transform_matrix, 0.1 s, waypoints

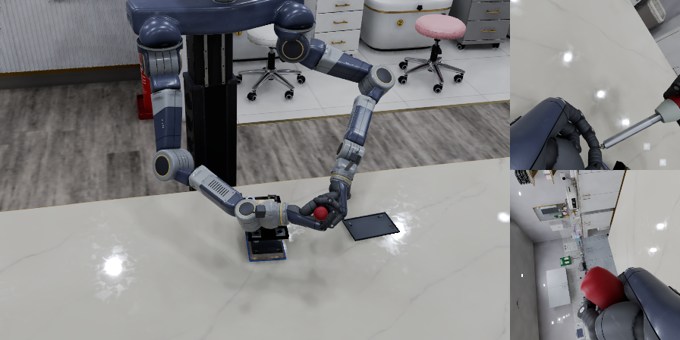R 630 91 265, -1 82 57, 81 34 -48, 0, tips 35 63 103, 20 36 71, 6 36 68, -9 32 63, -22 31 60. L 520 91 110, 12 -96 -26, -76 -26 60, 0, tips 18 -40 106, 19 -52 108, 7 -45 63, -11 -43 56, -22 -42 51. Base. Camera 1620 -558 1149, -76 32 -57, 38 93 2
right matrix: 0.591 0.806 -0.009 0.630 -0.454 0.342 0.822 0.091 0.666 -0.482 0.569 0.265; gripper: 0.000; thumb: 0.035 0.063 0.103; index: 0.020 0.036 0.071; middle: 0.006 0.036 0.068; ring: -0.009 0.032 0.063; little: -0.022 0.031 0.060
left matrix: 0.640 -0.758 0.124 0.520 -0.124 -0.261 -0.957 0.091 0.758 0.598 -0.261 0.110; gripper: 0.000; thumb: 0.018 -0.040 0.106; index: 0.019 -0.052 0.108; middle: 0.007 -0.045 0.063; ring: -0.011 -0.043 0.056; little: -0.022 -0.042 0.051
base: 0.000 0.000 0.000

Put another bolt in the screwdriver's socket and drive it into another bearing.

right matrix: 0.594 0.804 -0.011 0.629 -0.456 0.348 0.819 0.091 0.663 -0.481 0.574 0.266; thumb: 0.034 0.065 0.102; index: 0.022 0.046 0.055; middle: 0.006 0.045 0.056; ring: -0.011 0.044 0.055; little: -0.022 0.040 0.048
left matrix: 0.642 -0.759 0.107 0.520 -0.132 -0.247 -0.960 0.090 0.755 0.603 -0.259 0.110; gripper: 0.001; thumb: 0.020 -0.055 0.097; index: 0.023 -0.036 0.094; middle: 0.007 -0.044 0.063; ring: -0.010 -0.043 0.057
base: 0.000 -0.001 0.000
